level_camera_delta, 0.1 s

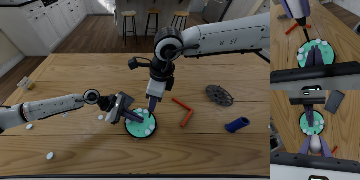R 74 375 235, 0 100 0, 33 0 94, 33. L 28 495 219, 81 57 -14, -17 0 -99, 3. Base. Head 0 50. Camera 544, 0 77 64, 100 0 0

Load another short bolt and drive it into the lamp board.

R500513500500500500467 L501501500500500500497 B500500500
